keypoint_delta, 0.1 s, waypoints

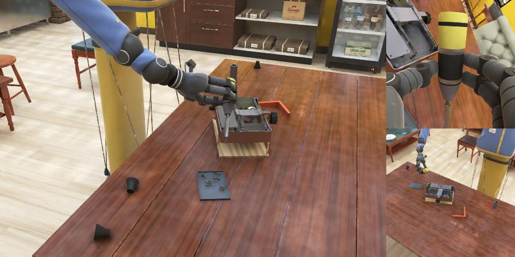R 109 495 1090, 81 48 33, 58 -60 -55, 31, tips 0 -27 176, 15 26 178, -15 26 177. Base. Camera 757, 0 48 87, 100 -1 0

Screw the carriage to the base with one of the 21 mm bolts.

R501503519531460488505481491t500522492i500484495m500484495 B500500500
